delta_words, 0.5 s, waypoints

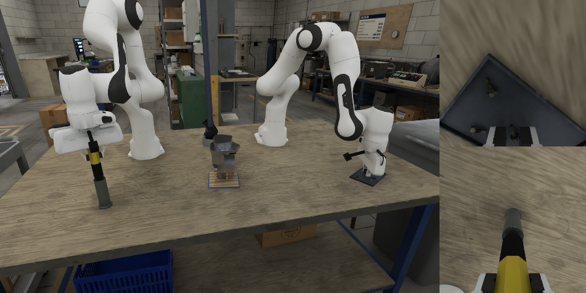R -426 360 754, 1 100 0, -84 1 -54, 30. L 638 539 948, 0 100 0, 17 0 99, 12. Camera 1325, 0 40 92, 100 1 0

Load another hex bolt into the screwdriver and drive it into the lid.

R left 1 down 2 tipaway 0 close 30 L down 8 tipaway 0
